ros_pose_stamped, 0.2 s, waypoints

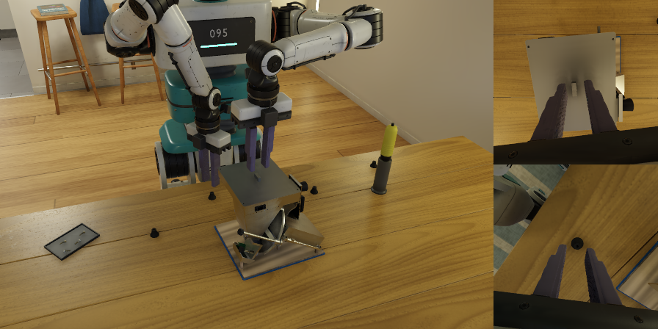R 236 -59 67, -1 0 -100, 86 52 0, 30. L 435 18 228, -6 -2 -100, -16 99 -1, 28. Base. Camera 1229 -258 753, -81 25 -53, 30 96 0
right_pose: {position: {x: 0.2355, y: -0.0586, z: 0.0666}, orientation: {x: -0.491, y: -0.871, z: 0.001, w: 0.003}}
right_gripper: {position: 0.0295}
left_pose: {position: {x: 0.4349, y: 0.0181, z: 0.2276}, orientation: {x: 0.082, y: -0.996, z: 0.007, w: 0.028}}
left_gripper: {position: 0.0277}
base: {forward: 0.0000, left: 0.0000, turn_left: 0.000}

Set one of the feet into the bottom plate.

right_pose: {position: {x: 0.2355, y: -0.0587, z: 0.0664}, orientation: {x: -0.491, y: -0.871, z: 0.001, w: 0.003}}
left_pose: {position: {x: 0.4240, y: 0.0227, z: 0.2463}, orientation: {x: 0.155, y: -0.982, z: 0.021, w: 0.103}}
left_gripper: {position: 0.0443}
base: {forward: -0.0001, left: 0.0001, turn_left: 0.000}
